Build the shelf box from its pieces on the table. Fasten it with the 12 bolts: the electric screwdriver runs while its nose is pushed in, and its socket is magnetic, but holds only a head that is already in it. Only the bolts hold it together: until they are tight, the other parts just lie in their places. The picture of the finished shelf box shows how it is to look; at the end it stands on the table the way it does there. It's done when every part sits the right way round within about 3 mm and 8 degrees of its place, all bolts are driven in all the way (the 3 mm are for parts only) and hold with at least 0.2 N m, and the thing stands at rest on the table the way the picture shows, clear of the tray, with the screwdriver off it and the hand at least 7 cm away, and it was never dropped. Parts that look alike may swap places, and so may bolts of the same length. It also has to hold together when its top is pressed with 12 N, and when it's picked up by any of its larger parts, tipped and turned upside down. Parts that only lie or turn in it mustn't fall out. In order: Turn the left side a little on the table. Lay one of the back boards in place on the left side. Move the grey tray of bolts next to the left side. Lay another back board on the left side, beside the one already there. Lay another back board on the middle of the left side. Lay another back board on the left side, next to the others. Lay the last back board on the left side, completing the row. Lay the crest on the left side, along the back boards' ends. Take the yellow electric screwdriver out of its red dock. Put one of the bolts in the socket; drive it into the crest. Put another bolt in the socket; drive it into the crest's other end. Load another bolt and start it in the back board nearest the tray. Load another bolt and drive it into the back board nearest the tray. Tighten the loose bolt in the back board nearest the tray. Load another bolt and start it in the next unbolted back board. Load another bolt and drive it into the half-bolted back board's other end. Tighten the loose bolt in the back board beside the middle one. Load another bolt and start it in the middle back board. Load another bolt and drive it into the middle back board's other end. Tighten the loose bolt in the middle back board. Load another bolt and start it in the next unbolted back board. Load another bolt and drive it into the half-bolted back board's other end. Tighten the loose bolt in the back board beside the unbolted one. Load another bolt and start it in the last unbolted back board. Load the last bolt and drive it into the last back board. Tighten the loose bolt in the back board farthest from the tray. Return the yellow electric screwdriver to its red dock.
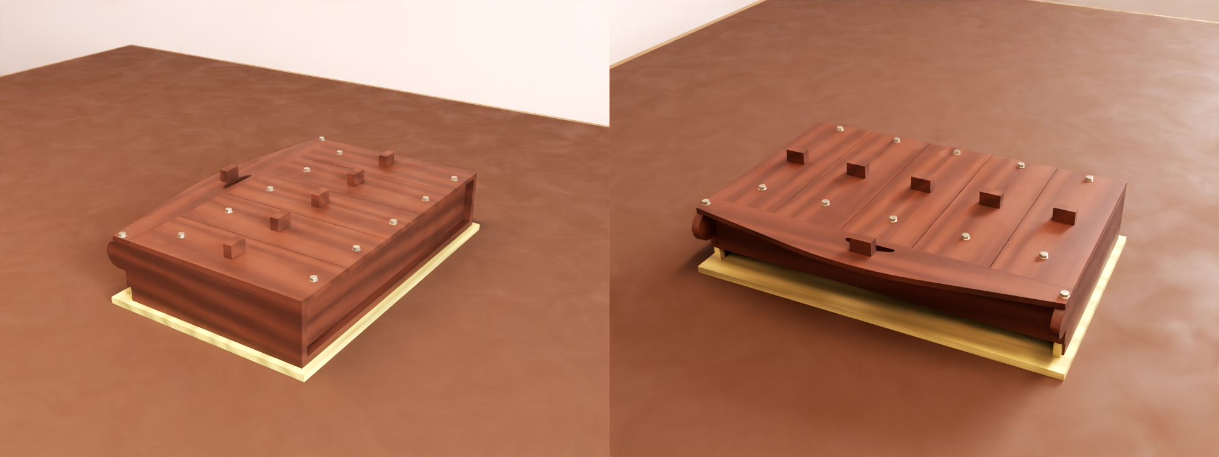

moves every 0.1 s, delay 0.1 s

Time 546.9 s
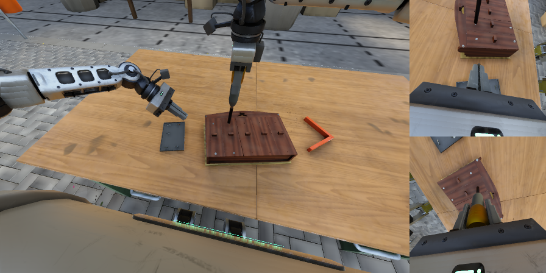C555 R521564338501600500520499598034e575505291 L480596340572568485480499402002e393539299 E511555

R501501500
R501501500
R501502501
R500503500
hold
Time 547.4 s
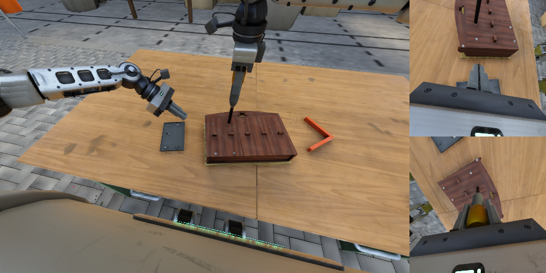C555 R522564338500600500520500598034e576506291 L480596340572568485480499402002e393539299 E511555

R499504500
R500505500
R500505500
R500505500
R500504500
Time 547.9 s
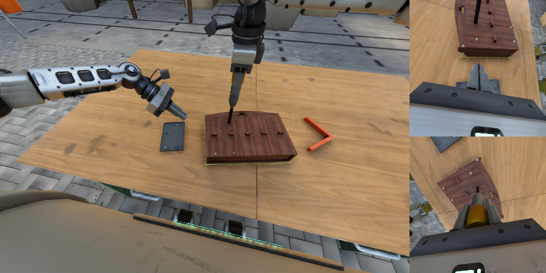C555 R522565338501600500520500598034e576506291 L480596340572568485480499402002e393539299 E511555

R500505500
R500506500
R500506500
hold
hold
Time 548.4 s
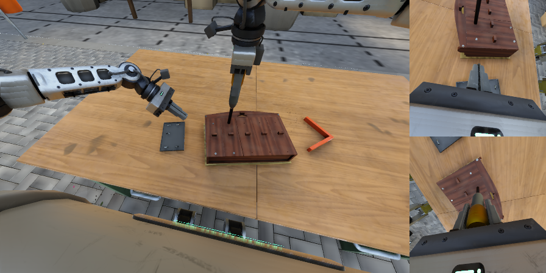C555 R522566338501600500520499598034e576507291 L480596340572568485480499402002e393539299 E511555

hold
hold
hold
hold
hold
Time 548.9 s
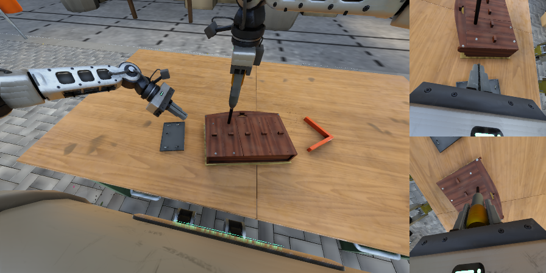C555 R522566338501600500520499598034e576507291 L480596340572568485480499402002e393539299 E511555

hold
hold
hold
hold
hold
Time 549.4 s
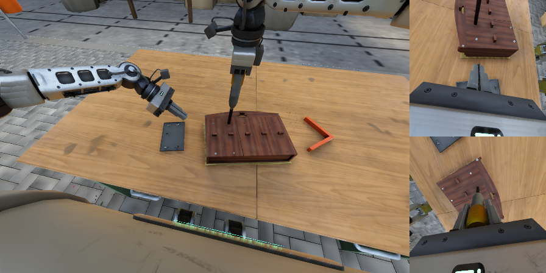C555 R522566338501600500520500598034e576507291 L480596340572568485480499402002e393539299 E511555

hold
hold
hold
R500504500
R500505500
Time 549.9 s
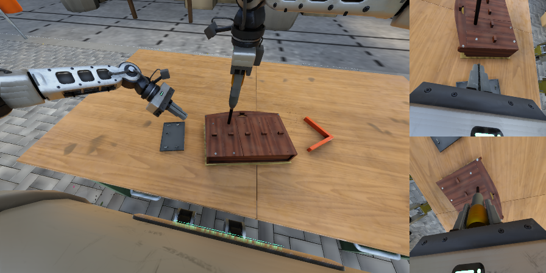C555 R522566338501600500519499598034e576507291 L480596340572568485480499402002e393539299 E511555

hold
R500505500
R500506500
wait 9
Re502513503
hold
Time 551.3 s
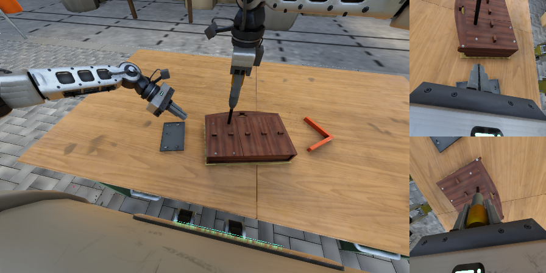C555 R522566339501600500520499598034e576507292 L480596340572568485480500402002e393539299 E511555

hold
hold
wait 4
R500503500499498500500
R500499500499495500500
R500495500500496500500
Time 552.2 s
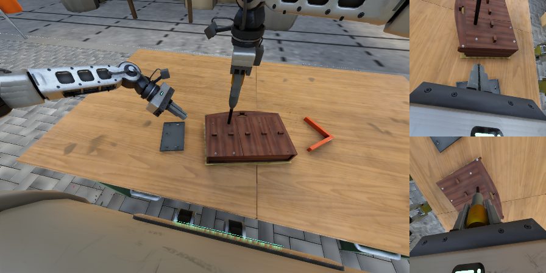C555 R522566339501600500519500598034e576509292 L480596340572568485480499402002e393539299 E511555

R500491500500498500500
R500491500
R499492500
hold
R500499500
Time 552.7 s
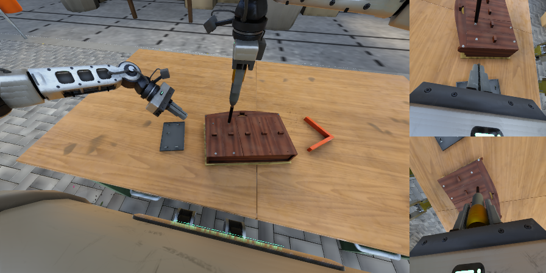C555 R522563338501600500515500599034e576508292 L480596340572568485480499402002e393539299 E511555

hold
hold
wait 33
R499496500500500502500
R497491499501500505500
R492489498502501510500
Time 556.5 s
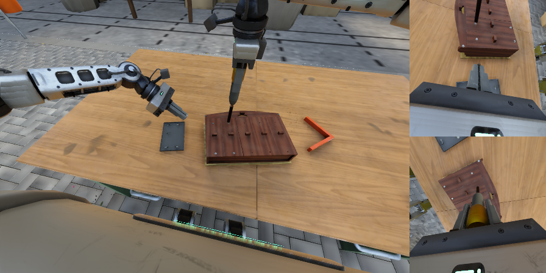C555 R521562338499600500515500599034e576508291 L480596340572568485480499402002e393539299 E511555

R486490496503502516500
R482493494504502521500
R481494493504502523500
R482495493503502523500
R483495494503501521500
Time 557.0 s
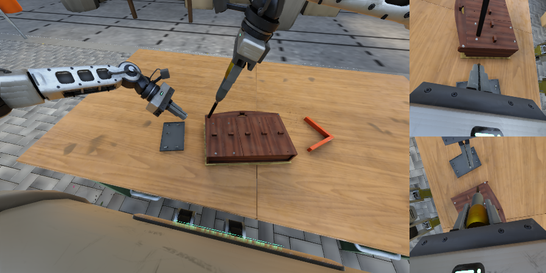C555 R513558336465593507519499598034e587512288 L480596340572568485480499402002e392539299 E511555

R487497495503501517500
R491499496502501512500
R495500498501501507500
hold
R500499500
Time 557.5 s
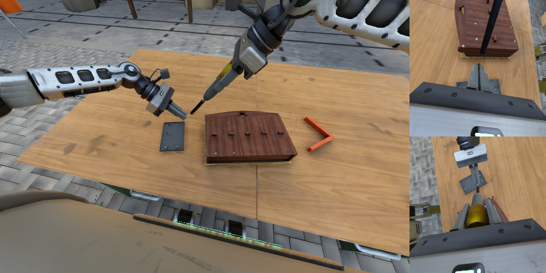C555 R507558334444582512521500598034e595520284 L480596340572568485480499402002e393539299 E511555

hold
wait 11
R496502501
R492504502
R491506502
R493506501
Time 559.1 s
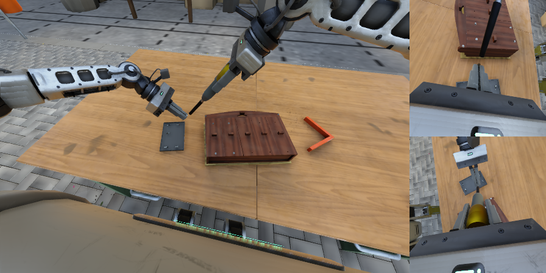C555 R506559334445582512521500598034e594521285 L480596340572568485480499402002e393539299 E511555

R495505500 L500499500
R496503501
R497501501e498498501
hold
R500500500
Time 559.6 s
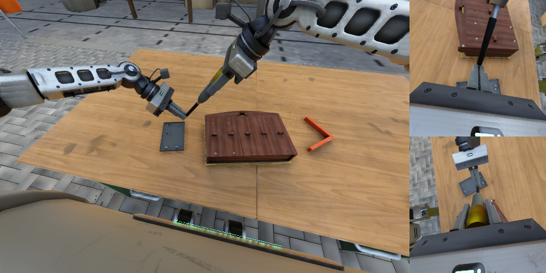C555 R503561335445582512521500598034e592521287 L480596340572568485480499402002e393539299 E511555

R500501501
hold
R500501499
R499501499
R498502499
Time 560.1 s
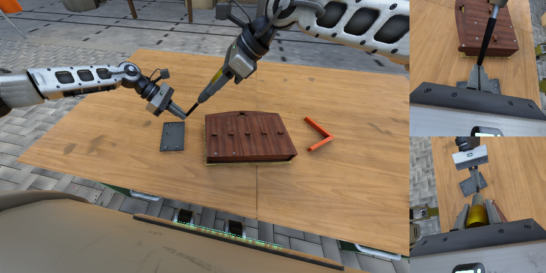C555 R503561335444582512521500598034e592521287 L480596340572568485480499402002e393539299 E511555

R497503500
R497504501
R496505501
R496505501
hold
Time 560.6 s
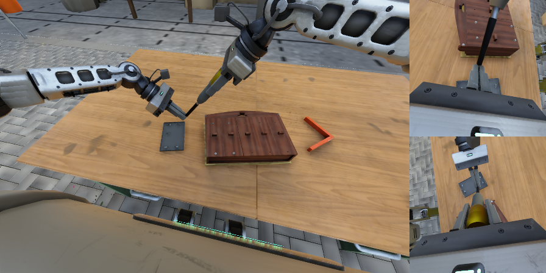C555 R502562335444582511521500598034e591522287 L480597340571568485481499402002e392539299 E511555

R497503500
hold
hold
R500500499
R502497499
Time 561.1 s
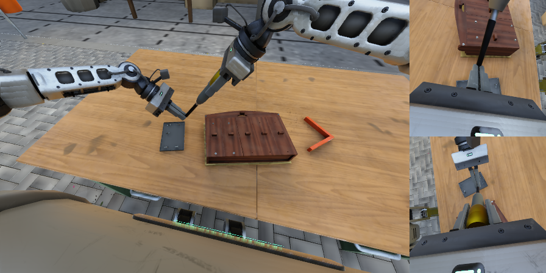C555 R502563335445583511520500598034e591522287 L480597340571569485480499402002e392539299 E511555

R502497499
hold
R499500500 L501499500500500499500
hold
hold
hold
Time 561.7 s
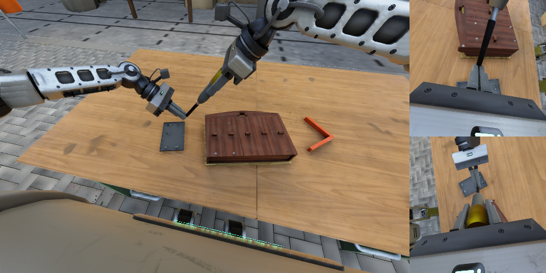C555 R503562335445583512521500598034e592521287 L480596340572568485480500402002e393539299 E511555

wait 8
R499499500
R500499500 L501500500500500500514
L501500500500500500512
hold
hold
R502496500 L497498500
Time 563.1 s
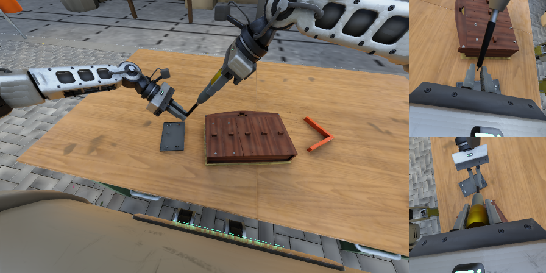C555 R503562335445582512521500598034e592521287 L481596340572568485480500402014e393539299 E511555

R507490499500500499500 L491493501500500501500e496492497
R516485499499500495500 L486493502500499505500
R529485501497500486500 L482502499500497514500
R540489504496500479500 L480512496500495522495
R548493505495500477500 L477518495500493526500
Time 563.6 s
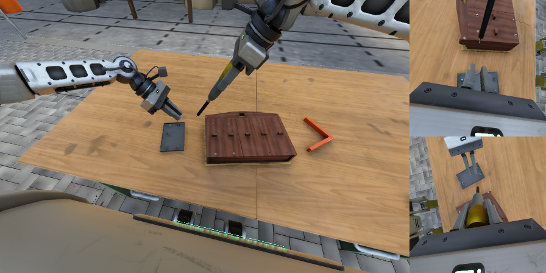C555 R512557335457590509521500598034e592517286 L474596340562577487484497401014e391536298 E511555

R551498506495500476500 L476522495501492527500
R549503507496500477500 L476524496502491528500
R541506507496500480500 L476524497502491527500
R528509504497500486500 L478522498503492524500
R515509502499500492500 L482520499503494520500e515496513
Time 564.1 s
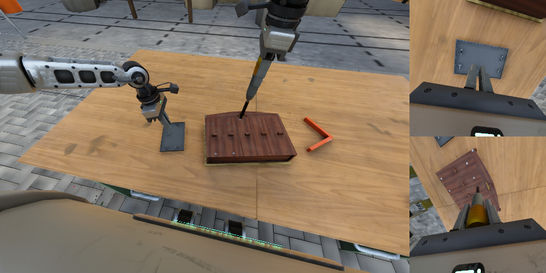C555 R536558338496600501521500598034e589508286 L461608338519598496501496400007e394530301 E511555

R506505500 L488515500502495515500
R502501500500500499500 L494510500502497509500
hold
hold
L500500500
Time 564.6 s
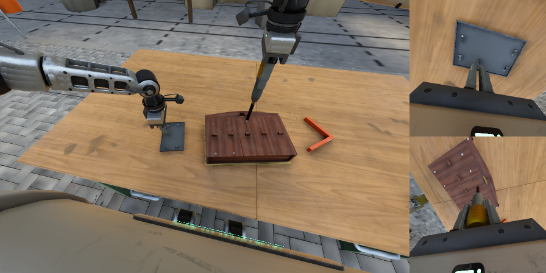C555 R539560339500600500521500598034e588508286 L457614338500600501507501400007e400529306 E511555

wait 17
R499499500 L500500500500500500493
R497502500
R495505500 L499501500
R496507500 L499502500
R498506500 L500502499499500500509
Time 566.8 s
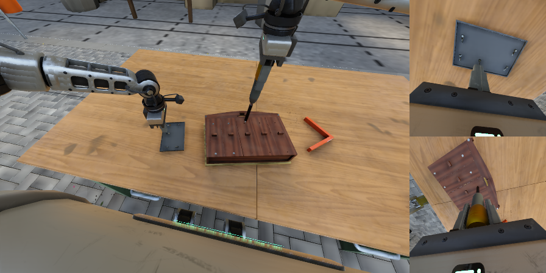C555 R538561339500600500521500598034e587509287 L456614338500600501507501400000e399529306 E511555

R500504500 L501502499
R500503500 L501503500
R500503499 L500506499
R500503499 L500508498
R500502499 L500508499
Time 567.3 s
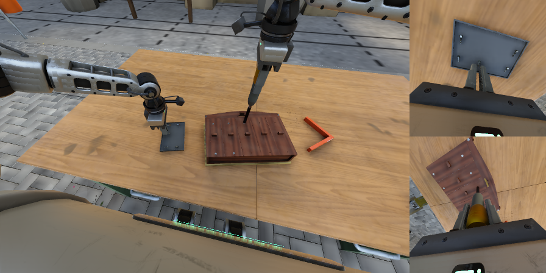C555 R537564339500600500521500598034e587510287 L457616338500600500507500400008e400530306 E511555

L500507500
hold
R500500500499500500500
L500500500501500500503
L500500500501500500503
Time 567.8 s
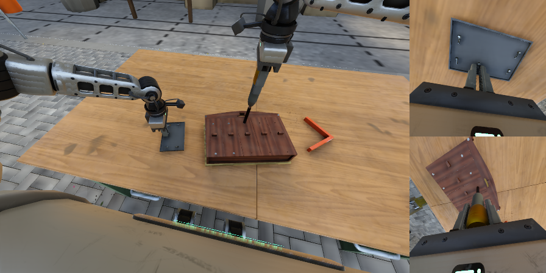C555 R537564339500600500521500598034e588510287 L457619338500600500507500400009e401532306 E511555

L500500500500500500496
hold
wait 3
L501500500
L503500500
hold
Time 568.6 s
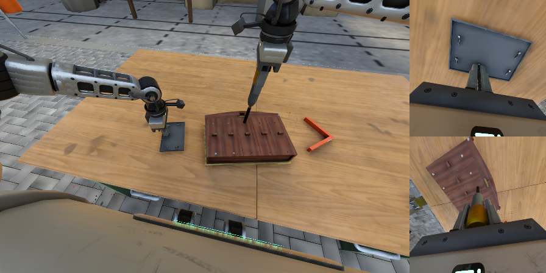C555 R537564339500600500521500598034e587510287 L457619338500600500507500400004e401532306 E511555

L501501500
L501502500
hold
hold
L500501500500500500495
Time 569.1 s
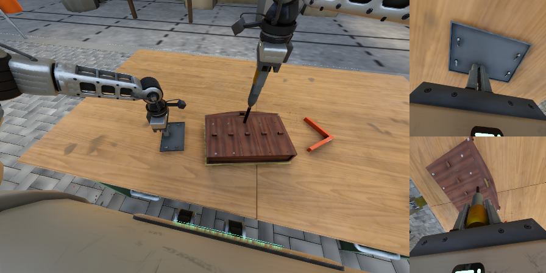C555 R537564339500600500521499598034e587510287 L458619338500600500507500400004e401532307 E511555

hold
hold
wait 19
R500501500
R500503500
R500504500e499498500
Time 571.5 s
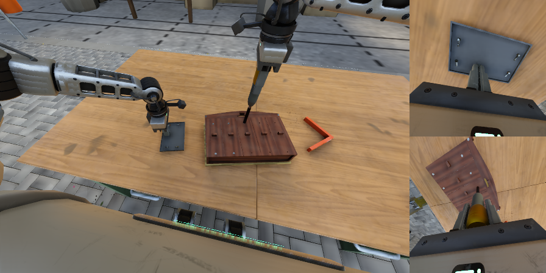C555 R537564339500600500521500598034e587510287 L458619338500600500507500400002e401532307 E511555

R500505500 L500501500
R500505500
hold
hold
hold
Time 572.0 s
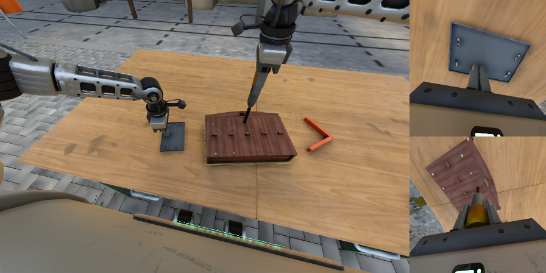C555 R537565339500600500521500598034e587510287 L458619338500600500507500400002e401532307 E511555

hold
hold
hold
hold
hold
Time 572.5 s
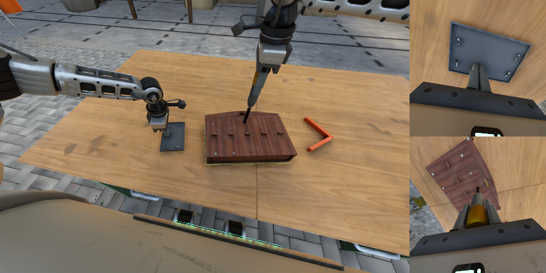C555 R537565339500600500521500598034e587510287 L458619338500600500507500400002e401532307 E511555

hold
hold
hold
R500502499
R500500499
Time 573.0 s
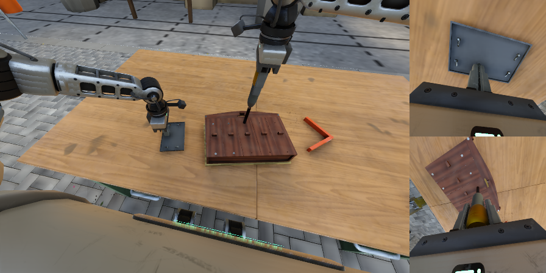C555 R537565339500600500521500598034e587510287 L458619338500600500507500400002e401532307 E511555

R500499500
hold
hold
hold
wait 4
R500498499 L500497500
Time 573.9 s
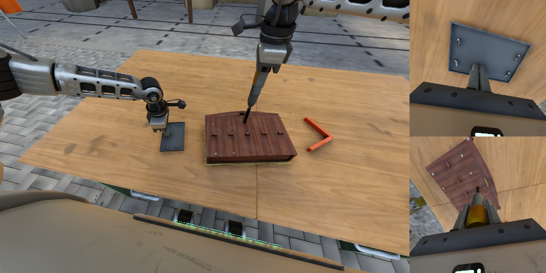C555 R537565339500600500521500598034e587510287 L458619338500600500507500400002e401532307 E511555

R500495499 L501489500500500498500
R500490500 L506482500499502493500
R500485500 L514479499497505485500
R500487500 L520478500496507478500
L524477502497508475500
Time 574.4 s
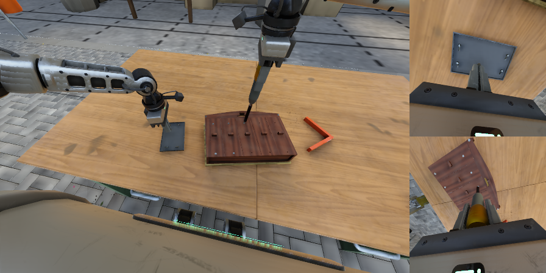C555 R537561339500600500521500598034e587508287 L462611338515599497502496400002e398530304 E511555

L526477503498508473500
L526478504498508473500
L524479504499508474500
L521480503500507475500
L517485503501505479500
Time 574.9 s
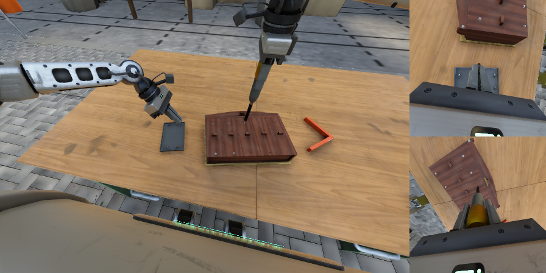C555 R537560339500600500521500598034e587508287 L475599339559580488485496401003e393535299 E511555

L513492503501503486500
L509497502500502492500
hold
hold
hold
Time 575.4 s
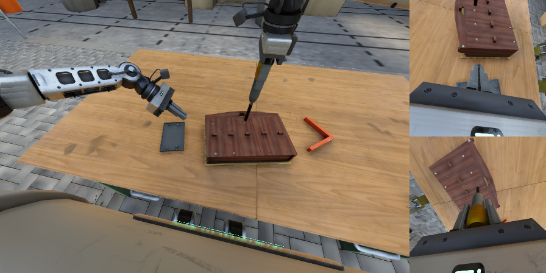C555 R537560339500600500521500598034e587508287 L480596340572567485480500402002e393539299 E511555

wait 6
R499498500
R496493499501500502500
R492487498501500505500
R481487497502500512500
R468491496504500518500
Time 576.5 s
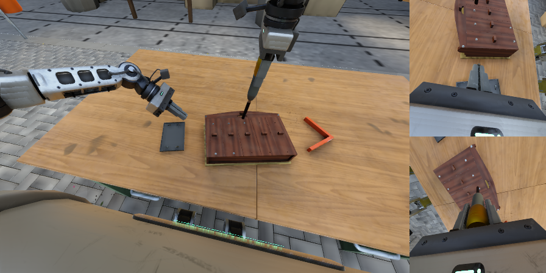C555 R535557338495600501521500598034e587507286 L480596340572568485480499402002e393539299 E511555

R461497493505500522500
R458500492505500524500
R461501493504500523500
R466502494503500521500
R474504496503500516500
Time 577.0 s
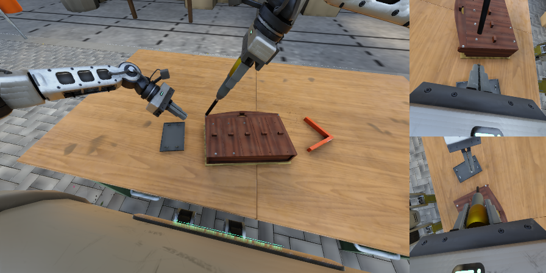C555 R514556335456589509521500598034e593515285 L480596340572568485480499402002e393539298 E511555

R482505497502500510500
R491503498501500505500
R497500499
hold
hold
hold
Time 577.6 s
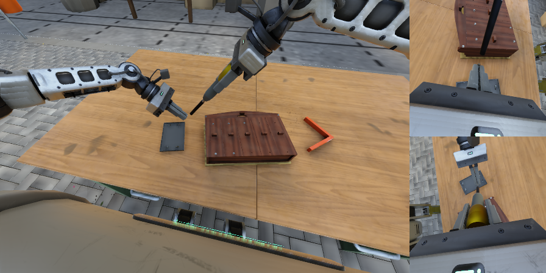C555 R507558334444582512521500598034e595521284 L480596340572568485480499402002e393539299 E511555

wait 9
R499500500
R495501501
R492503502
R492505502
R494505502
R495504501 L500499500
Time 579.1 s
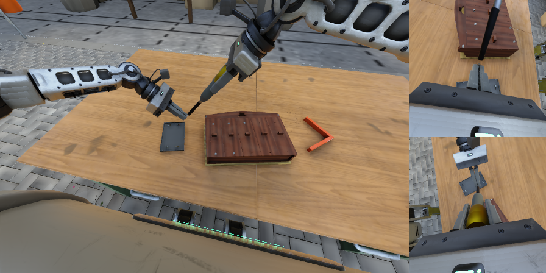C555 R504560335445582512521500598034e593521286 L480596340572568485480499402002e393539298 E511555

R497503501
R498501501
hold
R499500501
R500501501
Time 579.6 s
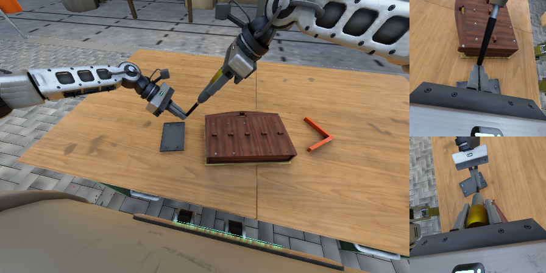C555 R503561335445582511521500598034e591522287 L480596340572568485480499402002e392539298 E511555

R500501500
R500501499
hold
R499502500
R498503501
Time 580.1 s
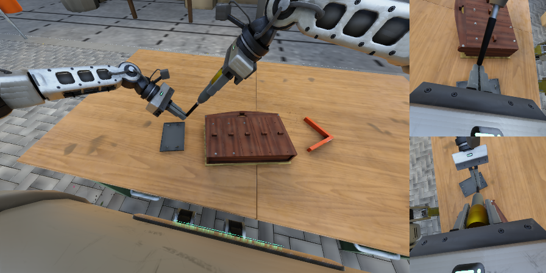C555 R503561335444582511521500598034e592522287 L480596340572568485480499402002e393539299 E511555

R497504501
R496505501e497498501
Le500497501
R497503501 L502496499
hold
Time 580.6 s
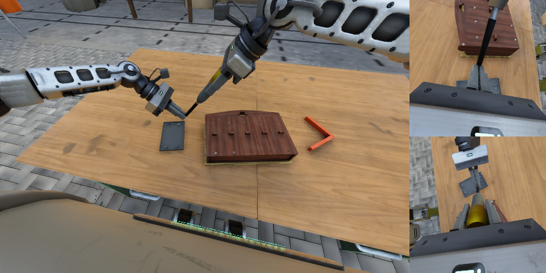C555 R502562335444582511520501598034e591520287 L480596340571568485480499402002e392538299 E511555

hold
R499502500
R501499500
R502497499
R501498500
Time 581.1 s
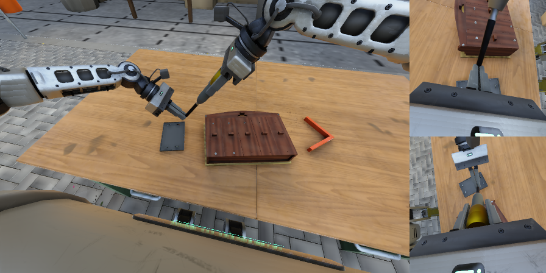C555 R502562335444582511520501598034e591521287 L480596340572568485480499402002e392538299 E511555

R500499500
hold
hold
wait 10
R500499500
L500500500500500500514
